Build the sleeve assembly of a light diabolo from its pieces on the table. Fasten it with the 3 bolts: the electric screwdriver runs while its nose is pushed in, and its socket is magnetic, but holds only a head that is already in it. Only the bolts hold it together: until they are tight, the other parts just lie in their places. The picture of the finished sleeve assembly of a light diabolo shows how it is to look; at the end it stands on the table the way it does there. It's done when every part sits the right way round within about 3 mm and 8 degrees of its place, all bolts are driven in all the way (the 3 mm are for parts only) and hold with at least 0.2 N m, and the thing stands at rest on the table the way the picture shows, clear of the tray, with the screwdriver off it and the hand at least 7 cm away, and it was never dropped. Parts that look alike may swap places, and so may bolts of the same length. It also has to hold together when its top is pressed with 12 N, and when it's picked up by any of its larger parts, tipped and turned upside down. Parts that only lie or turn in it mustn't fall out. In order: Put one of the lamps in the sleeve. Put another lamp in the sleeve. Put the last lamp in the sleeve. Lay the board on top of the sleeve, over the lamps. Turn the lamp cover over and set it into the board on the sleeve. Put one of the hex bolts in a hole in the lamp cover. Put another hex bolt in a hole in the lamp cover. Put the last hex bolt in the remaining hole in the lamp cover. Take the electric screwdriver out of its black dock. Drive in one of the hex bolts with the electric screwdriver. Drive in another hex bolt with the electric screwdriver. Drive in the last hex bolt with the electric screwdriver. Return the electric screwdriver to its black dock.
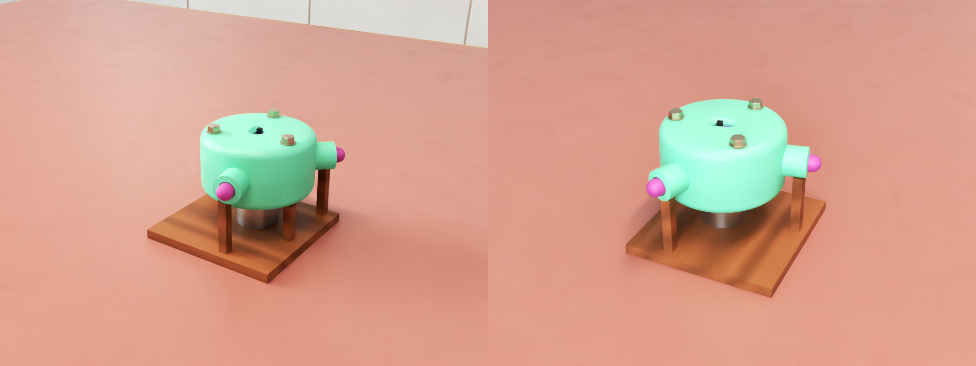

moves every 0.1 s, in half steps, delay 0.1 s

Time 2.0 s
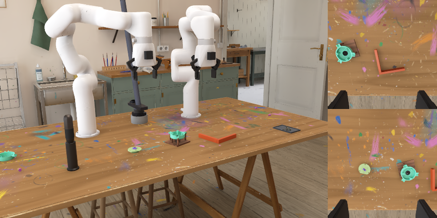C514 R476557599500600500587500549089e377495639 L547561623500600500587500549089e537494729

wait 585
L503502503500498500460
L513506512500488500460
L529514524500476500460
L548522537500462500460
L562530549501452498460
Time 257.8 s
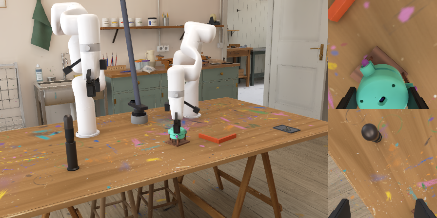C514 R430561540500600500496500600086e389494639 L511618600500600501493501400070e542504686

L500506500
L500508500
L499510502
L500500500500500500500
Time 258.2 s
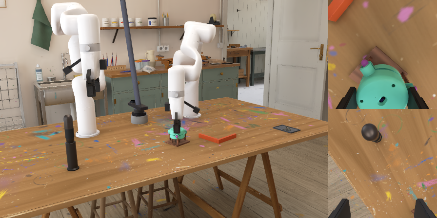C514 R430561540500600500496500600086e389494639 L511618600500600499493499400070e542503686

hold
L500500500
hold
hold
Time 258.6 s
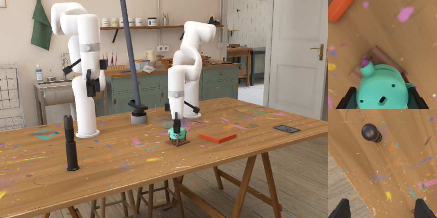C514 R430561540500600500496500600086e389494639 L511618600500600499493499400070e542503687

hold
hold
hold
hold
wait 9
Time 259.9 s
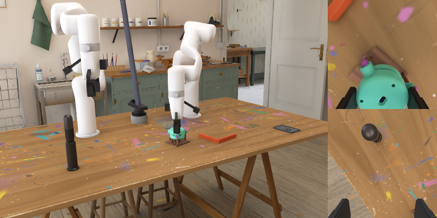C514 R430561540500600500496500600086e389494639 L511618600500600499493499400070e542503687

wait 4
L500498500502502501500
hold
hold
L500500500
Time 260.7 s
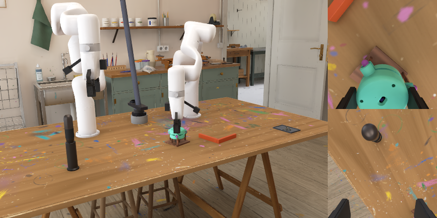C514 R430561540500600500496500600086e389494639 L511618600500600500492500400070e542503686

L500502500
hold
L502504501
L500504500
L500504500
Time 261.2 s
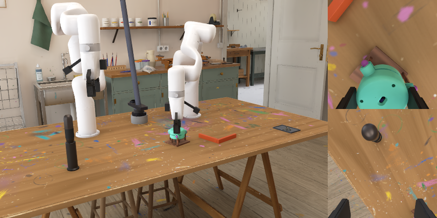C514 R430561540500600500496500600086e389494639 L511618600500600500492500400070e542503686

L500502500
L500502500
hold
L500502500
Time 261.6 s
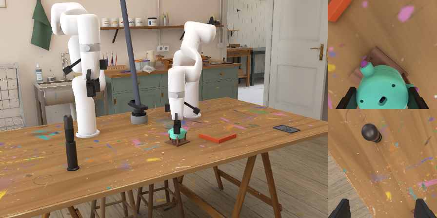C514 R430561540500600500496500600086e389494639 L511619600500600500492500400070e542504686

hold
hold
hold
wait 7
L500502500500500500516
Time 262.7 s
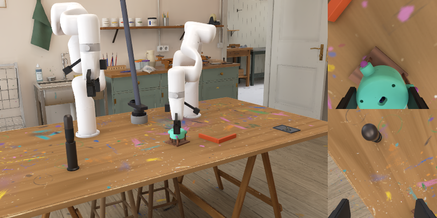C514 R430561540500600500496500600086e389494639 L511619600500600499492499400070e542504686

hold
hold
hold
L500498500
